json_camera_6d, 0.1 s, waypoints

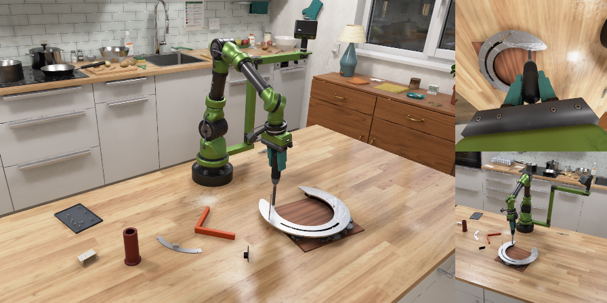R 164 42 1230, 10 86 50, -61 -34 71, 30. Camera 747, 3 -91 -42
{"arm": {"position": [0.164, 0.042, 1.230], "rotation": [-0.786, 0.377, -0.491, -0.610, -0.342, 0.715], "gripper": 0.030}}

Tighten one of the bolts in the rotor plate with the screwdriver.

{"arm": {"position": [0.162, 0.041, 1.232], "rotation": [-0.787, 0.375, -0.490, -0.610, -0.355, 0.709], "gripper": 0.000}}
